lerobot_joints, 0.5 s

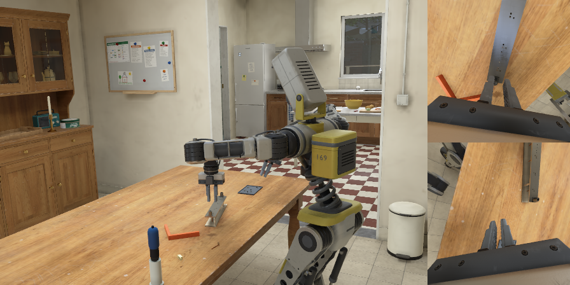R joints 104 54 -119 122 -93 45 -74, 404 -131 914, 19 40 -90, 60 68 42, 10. L joints 89 53 -103 110 -95 79 2, 405 227 877, -2 2 -100, -83 -56 1, 20. Torso joints 409. Base. Camera -893 1417 1481, 72 -67 -19, -69 -73 -4
{"right_j1.pos": 104.0, "right_j2.pos": 54.3, "right_j3.pos": -119.4, "right_j4.pos": 121.6, "right_j5.pos": -92.8, "right_j6.pos": 44.6, "right_j7.pos": -74.1, "right_grip.pos": 9, "left_j1.pos": 88.5, "left_j2.pos": 53.2, "left_j3.pos": -103.2, "left_j4.pos": 110.2, "left_j5.pos": -95.4, "left_j6.pos": 78.6, "left_j7.pos": 1.9, "left_grip.pos": 19, "t1.pos": 409.5, "forward.pos": 0.0, "left.pos": 0.0, "turn_left.pos": 0.0}

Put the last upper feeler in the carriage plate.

{"right_j1.pos": 101.9, "right_j2.pos": 47.1, "right_j3.pos": -116.7, "right_j4.pos": 117.0, "right_j5.pos": -89.5, "right_j6.pos": 44.4, "right_j7.pos": -77.6, "right_grip.pos": 9, "left_j1.pos": 88.4, "left_j2.pos": 61.0, "left_j3.pos": -103.5, "left_j4.pos": 114.8, "left_j5.pos": -96.6, "left_j6.pos": 78.7, "left_j7.pos": 4.0, "left_grip.pos": 19, "t1.pos": 409.5, "forward.pos": 0.0, "left.pos": 0.0, "turn_left.pos": 8.9}
